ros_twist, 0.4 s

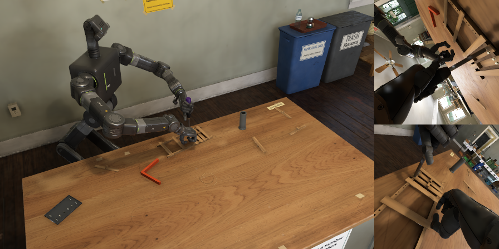R 570 -134 800, -1 0 -100, 66 75 0, 3, tips 17 34 106, 18 61 108, 6 43 74, -10 40 66, -21 39 60. L 590 2 927, 95 -16 -27, 18 98 5, 0, tips 64 -97 79, 21 -31 77, 5 -28 65, -11 -27 62, -29 -45 74. Base. Camera 990 -1518 2001, -23 77 -59, 97 26 -5

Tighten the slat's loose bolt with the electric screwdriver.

right_twist: {linear: {x: 0.000, y: 0.000, z: 0.000}, angular: {x: 0.00, y: 0.00, z: 0.00}}
right_gripper: {position: 0.002}
right_thumb: {thumb_x: 0.000, thumb_y: 0.000, thumb_z: 0.000}
right_index: {index_x: 0.000, index_y: 0.000, index_z: 0.000}
right_middle: {middle_x: 0.000, middle_y: 0.000, middle_z: 0.000}
right_ring: {ring_x: 0.000, ring_y: 0.000, ring_z: 0.000}
right_little: {little_x: 0.000, little_y: 0.000, little_z: 0.000}
left_twist: {linear: {x: 0.001, y: -0.005, z: -0.008}, angular: {x: 0.00, y: 0.00, z: 0.00}}
left_gripper: {position: 0.000}
left_thumb: {thumb_x: 0.000, thumb_y: 0.000, thumb_z: 0.000}
left_index: {index_x: 0.000, index_y: 0.000, index_z: 0.000}
left_middle: {middle_x: 0.000, middle_y: 0.000, middle_z: 0.000}
left_ring: {ring_x: 0.000, ring_y: 0.000, ring_z: 0.000}
left_little: {little_x: 0.000, little_y: 0.000, little_z: 0.000}
cmd_vel: {linear: {x: 0.000, y: 0.000}, angular: {z: 0.000}}
